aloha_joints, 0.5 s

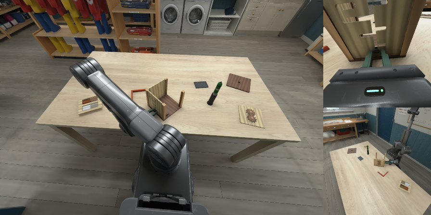R joints -55 78 122 -86 73 22, 388 90 30, 69 -69 -24, -71 -70 -1, 25. Torso joints 470. Base. Camera -96 7 742, 59 4 -81, 7 -100 0
[-0.961, 1.364, 2.135, -1.493, 1.282, 0.383, 0.22, 0.470, 0.000, 0.000, 0.000]

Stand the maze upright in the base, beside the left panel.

[-1.002, 1.320, 2.154, -1.458, 1.243, 0.362, 0.22, 0.470, 0.000, 0.000, 0.000]
